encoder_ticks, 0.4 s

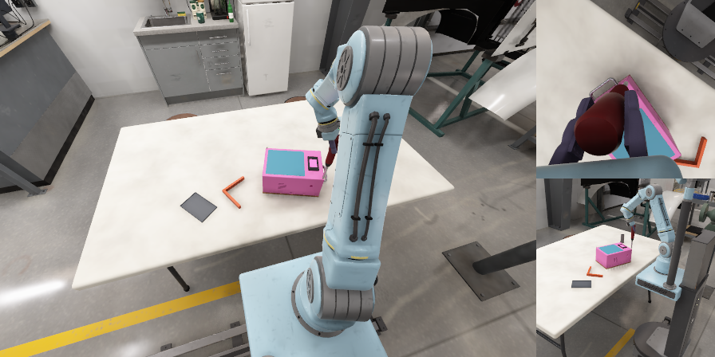R joints 17 27 1 105 -47 75 -69, 463 -195 1081, -31 -31 -90, -72 69 1, 34. Torso joints 585. Base. Camera 14 165 1567, 61 -16 -78, -25 -97 0
2247,2350,2065,3247,1512,2907,1268,34,585,0,0,2048

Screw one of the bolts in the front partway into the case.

2245,2352,2065,3250,1512,2902,1274,0,585,0,0,2048
